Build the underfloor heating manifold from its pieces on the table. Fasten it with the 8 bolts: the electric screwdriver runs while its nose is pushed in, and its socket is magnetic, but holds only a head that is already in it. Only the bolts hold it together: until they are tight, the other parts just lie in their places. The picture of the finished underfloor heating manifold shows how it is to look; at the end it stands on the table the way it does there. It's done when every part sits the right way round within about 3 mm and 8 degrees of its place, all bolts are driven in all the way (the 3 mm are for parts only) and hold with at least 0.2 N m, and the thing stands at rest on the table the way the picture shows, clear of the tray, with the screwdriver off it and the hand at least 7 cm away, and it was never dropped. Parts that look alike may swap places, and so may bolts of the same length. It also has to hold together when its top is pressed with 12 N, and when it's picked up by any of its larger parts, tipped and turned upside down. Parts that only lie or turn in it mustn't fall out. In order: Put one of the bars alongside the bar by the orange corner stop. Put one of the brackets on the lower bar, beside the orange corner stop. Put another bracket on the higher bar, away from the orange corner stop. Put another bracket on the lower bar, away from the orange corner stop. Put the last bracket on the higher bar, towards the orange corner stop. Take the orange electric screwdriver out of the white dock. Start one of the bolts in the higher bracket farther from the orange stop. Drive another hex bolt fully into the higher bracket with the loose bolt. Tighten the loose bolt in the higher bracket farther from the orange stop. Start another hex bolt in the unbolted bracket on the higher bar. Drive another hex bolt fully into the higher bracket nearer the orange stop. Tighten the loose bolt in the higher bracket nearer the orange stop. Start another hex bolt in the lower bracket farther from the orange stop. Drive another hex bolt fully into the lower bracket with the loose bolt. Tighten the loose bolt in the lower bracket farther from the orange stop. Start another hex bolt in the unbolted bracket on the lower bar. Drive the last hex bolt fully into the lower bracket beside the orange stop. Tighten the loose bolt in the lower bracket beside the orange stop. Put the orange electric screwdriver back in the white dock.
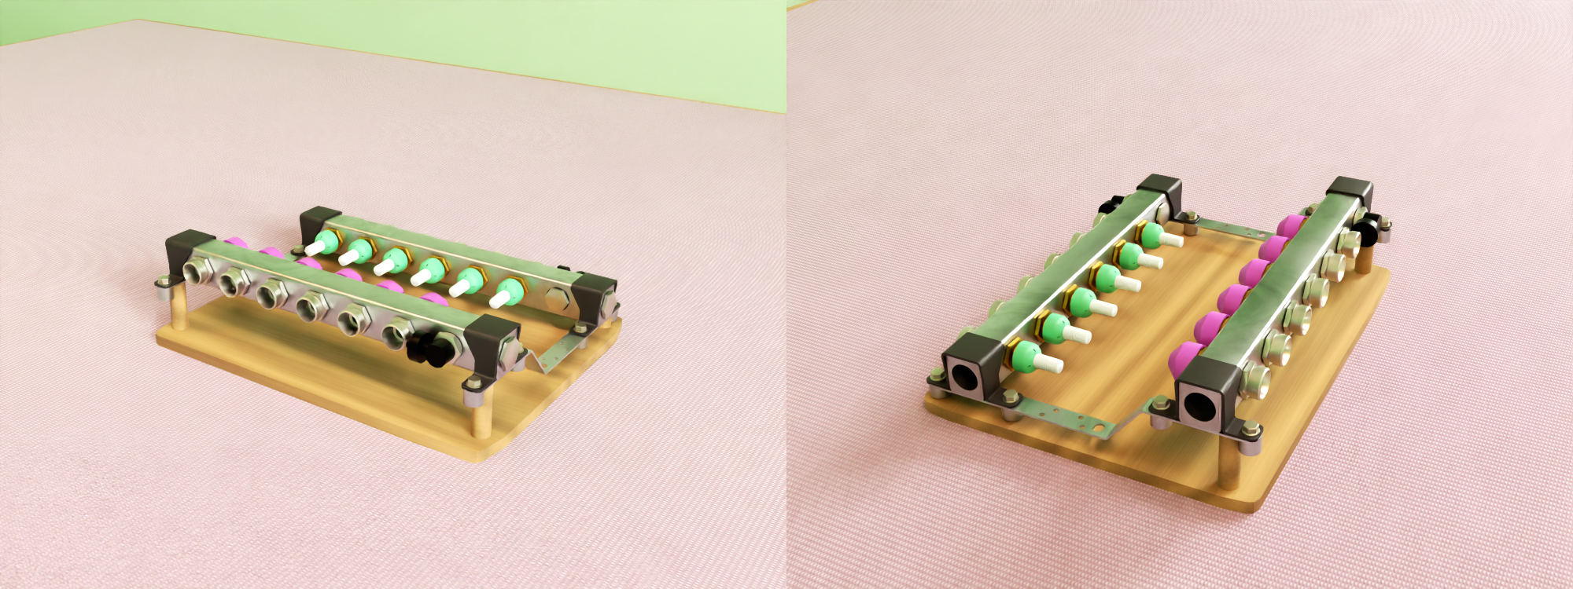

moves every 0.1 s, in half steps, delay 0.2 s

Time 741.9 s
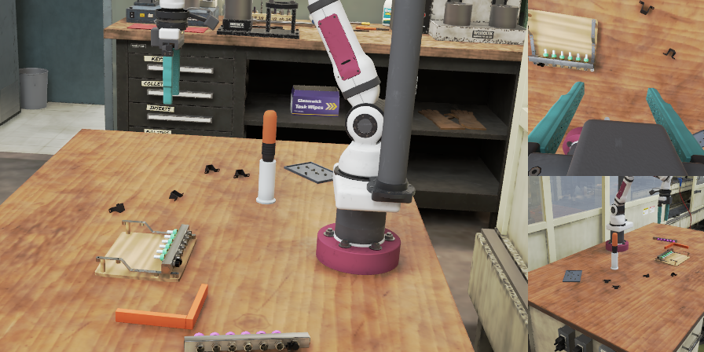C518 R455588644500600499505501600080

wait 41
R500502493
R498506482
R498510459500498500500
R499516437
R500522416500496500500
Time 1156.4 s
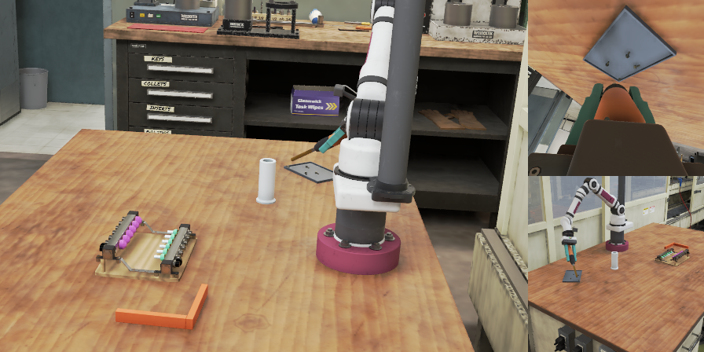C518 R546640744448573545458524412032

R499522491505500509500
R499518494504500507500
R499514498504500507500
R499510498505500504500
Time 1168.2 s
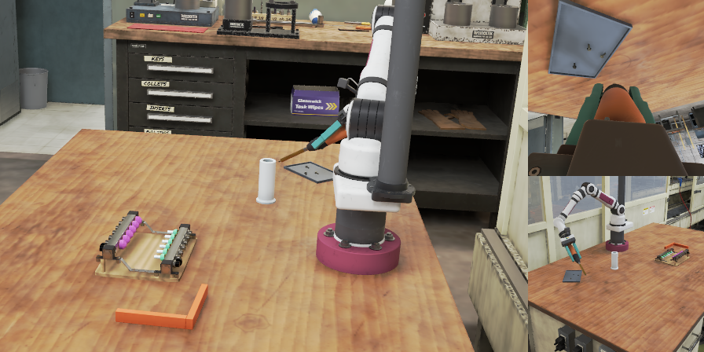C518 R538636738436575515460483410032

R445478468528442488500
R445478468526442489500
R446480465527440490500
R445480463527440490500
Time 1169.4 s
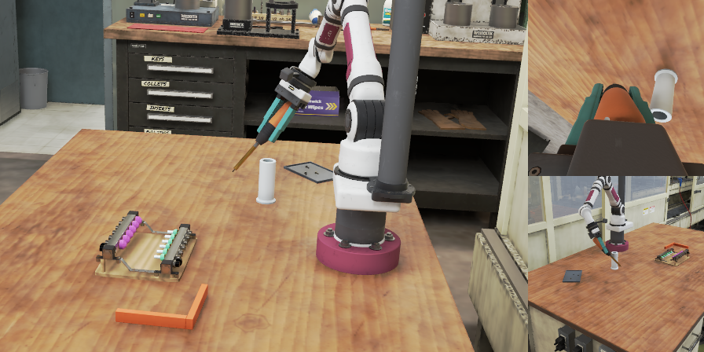C518 R503625713452587490574535442032

R442482439523440500500
R444482438523440500500
R446484435523440500500
R449488433523438503500
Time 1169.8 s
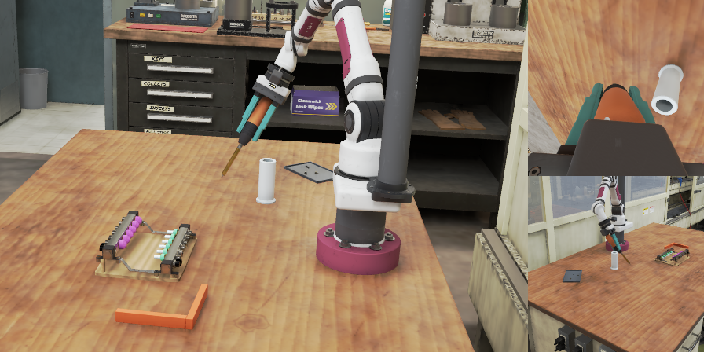C518 R491622701458590486590540485032

R452490429521438504500
R454488425521440504500
R455484422521440504500
R458486420521438504500
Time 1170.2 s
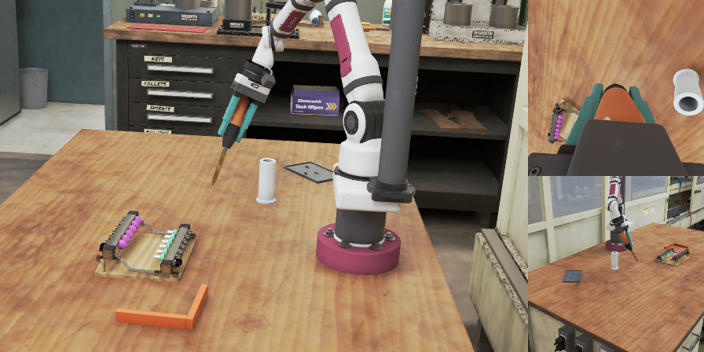C518 R481619686464592484586540531032

R463488417521438504500
R467490415519438505500
R471490415519438505500
R473492413518438506500
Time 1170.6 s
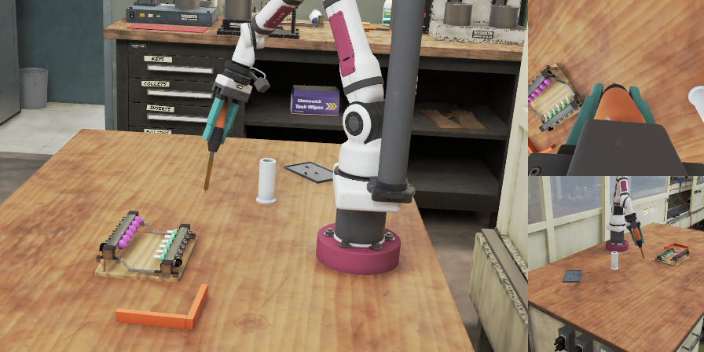C518 R473617669469594484562533571032

R473496413519438507500
R477498413519438507500
R484498413519438507500
R492500414518438506500
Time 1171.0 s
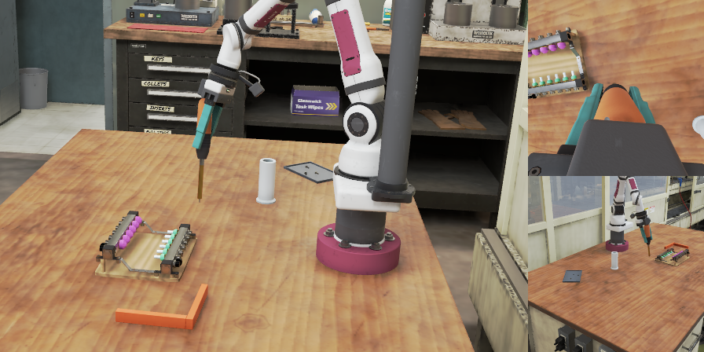C518 R468617652472595485524522595032

R495502416516438507500
R498504419516440507500
R500508423516444507500
R504514437512454504500
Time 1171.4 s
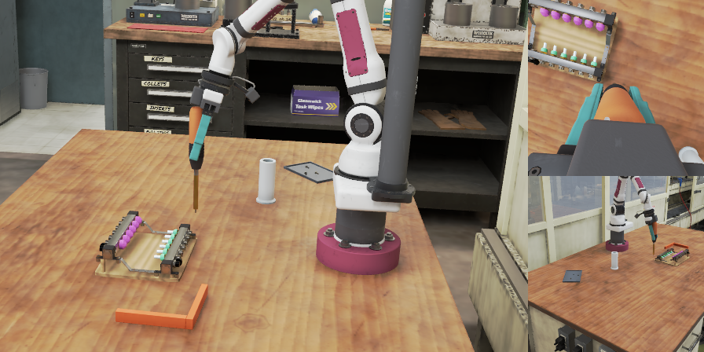C518 R467618634474596486480509598032

R504518453508466505500
R502516473504480502500
R502512487501490502500
R500506496
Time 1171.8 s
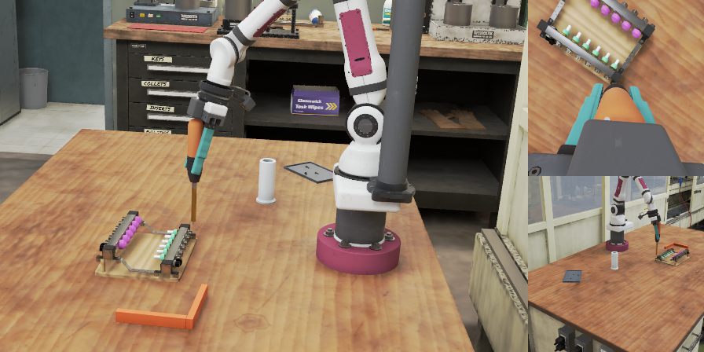C518 R468621624475596487456501590032

hold
hold
hold
hold
hold
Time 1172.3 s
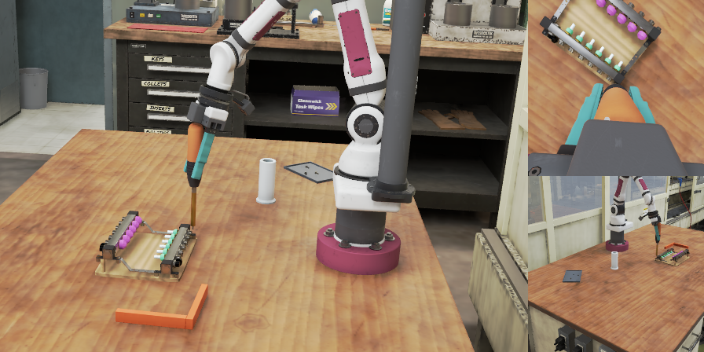C518 R468622623474596486454501589032

hold
hold
hold
hold
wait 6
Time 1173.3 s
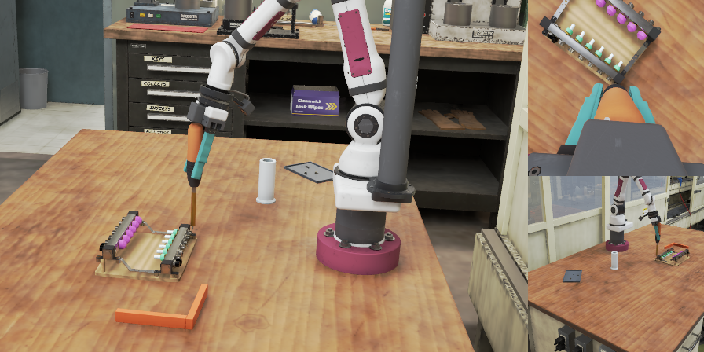C518 R468622624474596486454501589032

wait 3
R503502501
R503504501
R501508502
R501510502
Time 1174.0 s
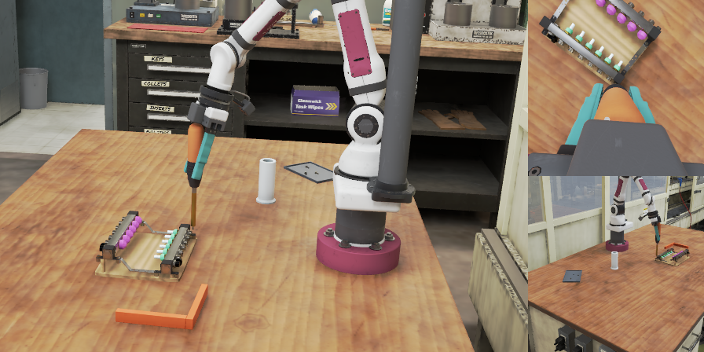C518 R468623624474596486455501589032

R503510501
R503508501
R502506499
R500504500
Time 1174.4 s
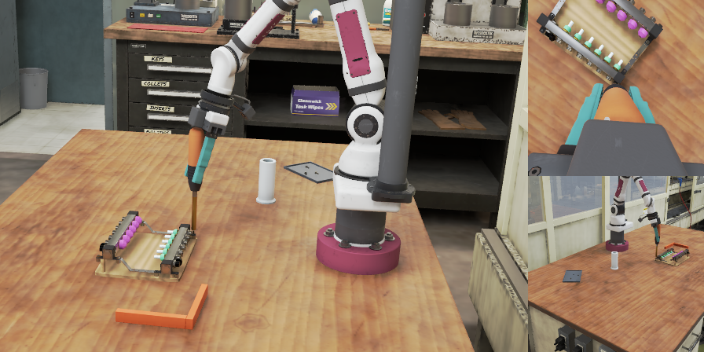C518 R468625624474596486454501589032

hold
hold
hold
hold
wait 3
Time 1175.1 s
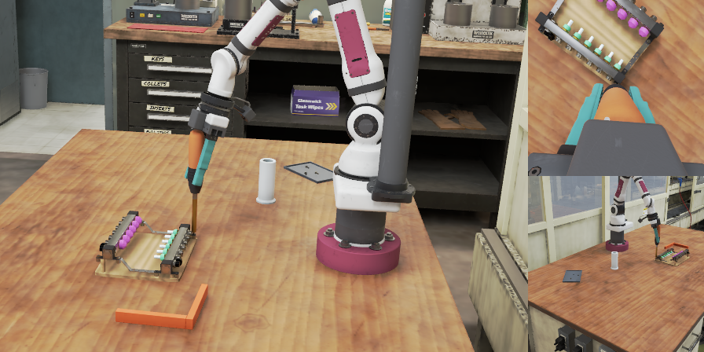C518 R468626624474596486454501589032

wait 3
R501500502
R504500502
hold
R497498499
R496500498
R501498497
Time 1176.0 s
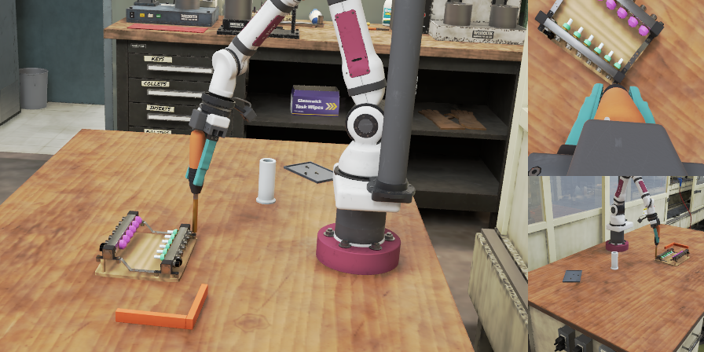C518 R468626624474596486454501589032

R504498500
R501498502
R497500502
R499500498
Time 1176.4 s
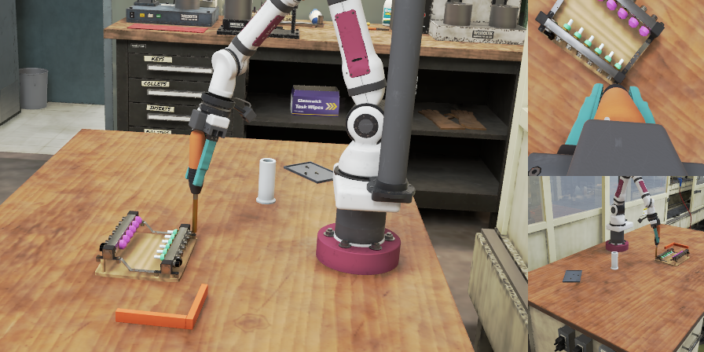C518 R468626624474596486454501589032

hold
R503498501
R500498504
R498498501
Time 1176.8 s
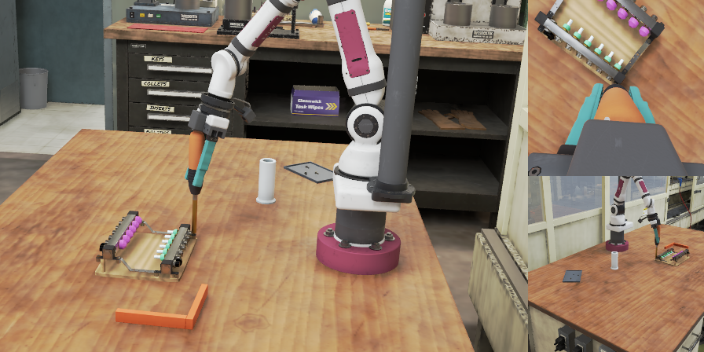C518 R468626624474596486454501589032

R498500497
R502500499
R505498504
R499498503
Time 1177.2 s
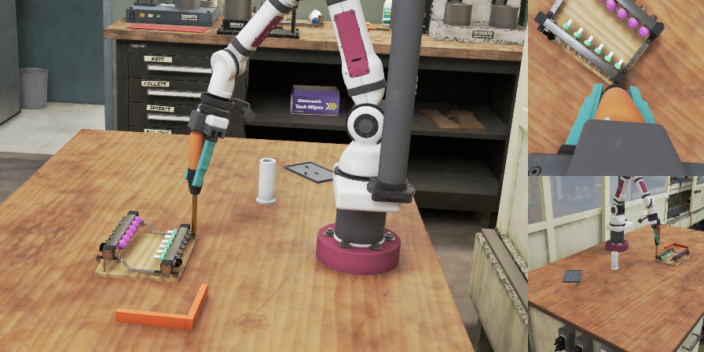C518 R468626624474596486454500589032

R496498498
R501498497
R504498500
R502498503
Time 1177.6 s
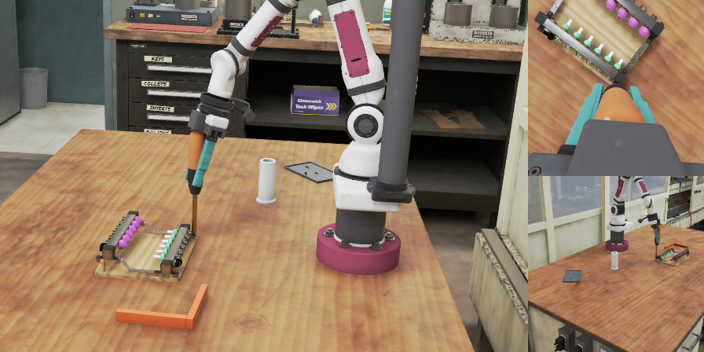C518 R468626624475596486454501589032

R498500504
R499500498
R502500496
R501500502
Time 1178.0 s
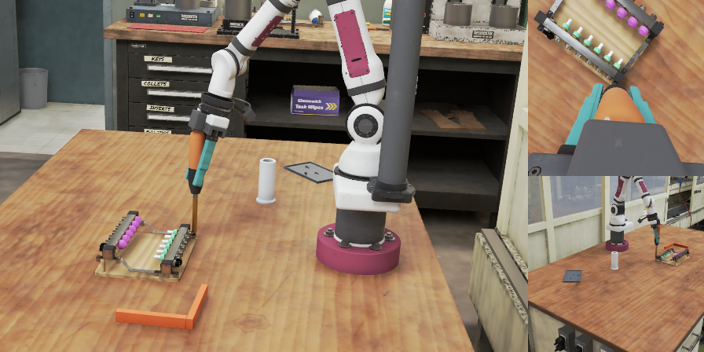C518 R468626624475596486454501589032

R499500506
hold
R500500500
hold
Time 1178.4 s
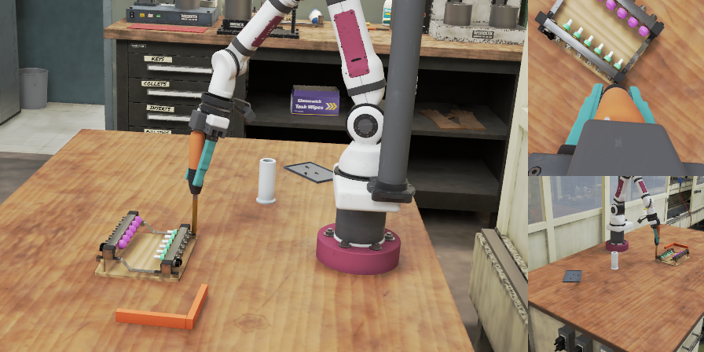C518 R468626624474596485454502589032

hold
R500500500
hold
hold
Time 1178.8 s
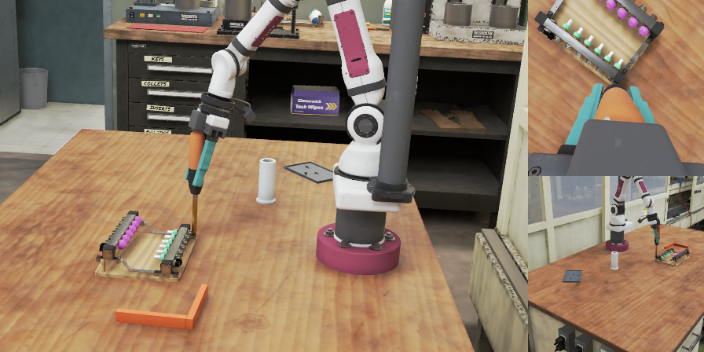C518 R468626624474596486454501589032

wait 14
R500502500
R498504501
R498506501
R498508501
R500508500
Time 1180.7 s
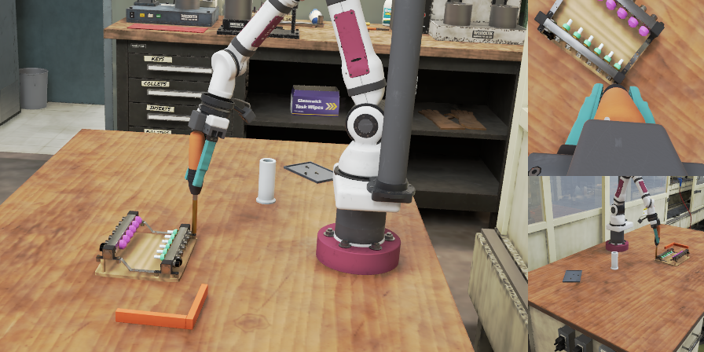C518 R468626624475596486454501589032

hold
hold
R500504500
hold
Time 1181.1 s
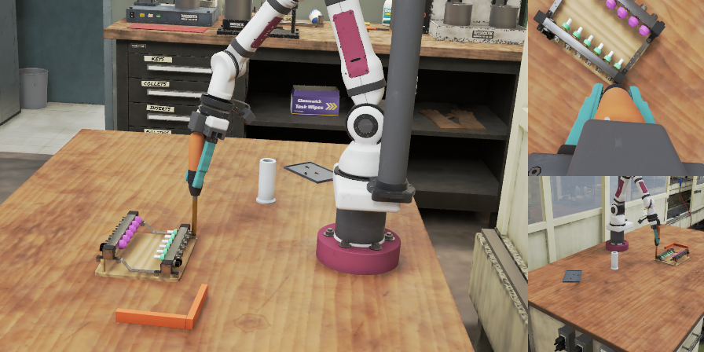C518 R468627624475596486454501589032

hold
hold
hold
hold
